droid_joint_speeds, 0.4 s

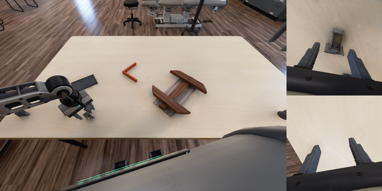R joints 108 77 -91 49 -98 105 -104, 365 -661 285, 0 0 -100, 96 -27 0, 60. L joints 72 48 -98 109 -112 75 -81, 400 200 33, 5 4 -100, -56 83 0, 60. Torso joints 400. Base. Head -15 55. Camera 110 -19 503, 55 -15 -82, -26 -97 0

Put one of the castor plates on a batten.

[0.00, 0.00, 0.00, 0.00, 0.00, 0.00, 0.00, 0.45, -0.05, -0.02, -0.02, -0.05, -0.05, -0.05, -0.01, 0.45, 0.000, 0.000, 0.000, 0.000, 0.00, 0.00]
